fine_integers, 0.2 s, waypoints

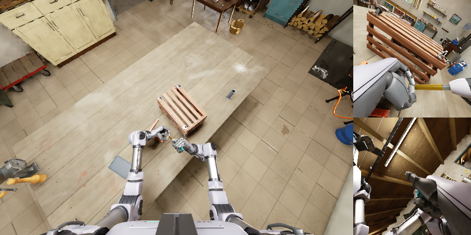R 264 22 252, -47 83 31, 74 17 65, 0, tips 68 94 80, 21 32 66, 5 29 60, -10 27 57, -27 39 70. L 382 47 80, -35 -79 -51, -94 27 22, 0, tips 15 -40 108, 21 -50 109, 5 -44 68, -11 -41 60, -27 -38 55. Base. Head 0 69. Camera 216 0 869, 36 0 -93, 0 -100 0
26405,2230,25221,-2141,-14043,-15404,0,6795,9398,7977,2067,3214,6647,500,2927,6014,-1035,2731,5654,-2703,3854,7031,38201,4686,8042,14014,-16299,5302,0,1495,-3956,10786,2109,-4981,10949,500,-4355,6792,-1150,-4087,6041,-2731,-3843,5462,0,0,0,-6,12015

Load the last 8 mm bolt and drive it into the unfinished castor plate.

25986,1998,24811,-1625,-14725,-14601,43,6424,9511,7956,2064,3396,6400,500,3280,5826,-1036,2954,5221,-2715,3918,6769,38153,4649,8008,13648,-16699,4247,0,1675,-4161,10682,2111,-4811,10869,500,-4356,6872,-1141,-4090,6078,-2730,-3845,5454,-1,-1,0,-9,12013
